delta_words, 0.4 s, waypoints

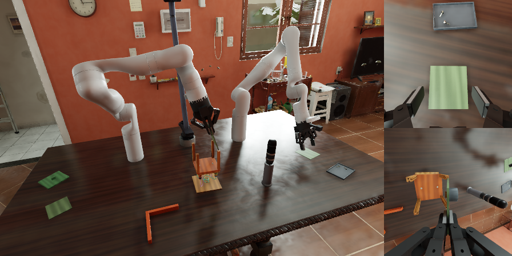R 55 374 761, 31 95 0, 94 -31 16, 2. L 615 620 994, 19 91 -36, -87 -1 -49, 85. Camera 665, -2 43 90, 100 5 0

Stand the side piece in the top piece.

R right 4 tipnear 1 tipleft 4 close 2 L right 0 tipaway 0
